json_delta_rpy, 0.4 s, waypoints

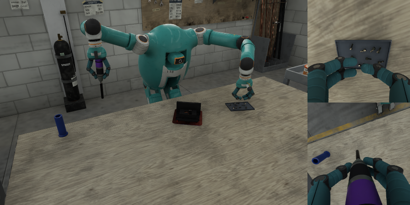R 381 -570 290, 1 -1 -100, 26 97 0, 22, tips 0 -21 145, 12 17 145, -12 20 145. L 580 218 59, -7 14 -99, -41 -91 -10, 7, tips 0 13 129, 12 -11 130, -12 -11 130. Base. Camera 1411 -722 664, -81 35 -47, 41 91 -3

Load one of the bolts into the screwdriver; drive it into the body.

{"right": {"position": {"x": 0.0, "y": 0.2, "z": 0.8}, "rotation": {"roll": 0.0, "pitch": 0.0, "yaw": -0.5}, "grip": 0.06, "thumb": {"thumb_x": 0.0, "thumb_y": 30.0, "thumb_z": -15.0}, "index": {"index_x": 0.0, "index_y": -21.0, "index_z": -8.4}, "middle": {"middle_x": 0.0, "middle_y": -25.0, "middle_z": -11.0}}, "left": {"position": {"x": 0.1, "y": 0.0, "z": -5.7}, "rotation": {"roll": -0.9, "pitch": 2.6, "yaw": -15.6}, "grip": 0.06, "thumb": {"thumb_x": 0.0, "thumb_y": 0.2, "thumb_z": 0.1}, "index": {"index_x": 0.0, "index_y": -0.3, "index_z": 0.2}, "middle": {"middle_x": 0.0, "middle_y": -0.3, "middle_z": 0.2}}, "base": {"forward": 0.0, "left": 0.1, "turn_left": 0.0}}
